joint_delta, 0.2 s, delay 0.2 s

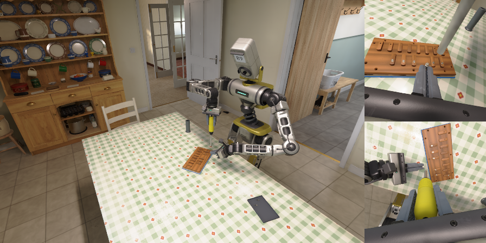R joints 96 12 -84 95 -83 96 53, 394 17 308, 1 0 -100, 52 -86 0, 32. L joints 22 43 -54 106 -99 33 -46, 396 39 89, 26 -82 -51, -95 -31 2, 2. Torso joints 453. Base. Camera 1138 885 936, -46 -76 -47, -84 54 -5

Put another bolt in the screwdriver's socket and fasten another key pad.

R490486491490487488502468 L500500500500500500500499 B500500500
